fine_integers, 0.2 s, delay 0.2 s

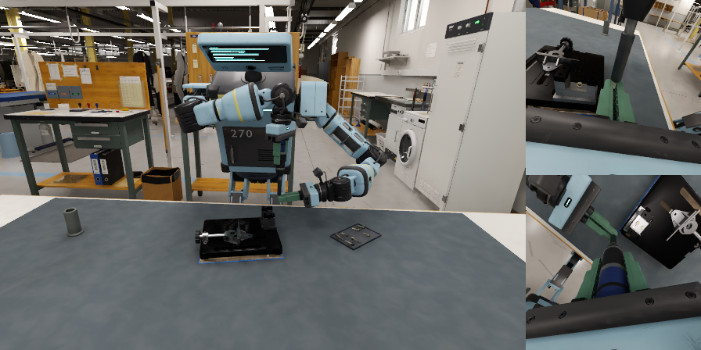R 417 120 1002, 0 0 -100, 86 -51 0, 31. L 417 129 861, 9 -98 -16, -100 -9 -1, 4. Base. Camera 1337 122 1271, -94 -6 -33, -7 100 1
41739,11995,100198,-27243,-15613,12,3135,41692,12894,86080,13945,-12898,11957,367,0,0,0

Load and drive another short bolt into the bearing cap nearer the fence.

41740,11986,100036,-27255,-15625,9,21,41695,12881,86186,13894,-12823,11983,1867,-10,5,2
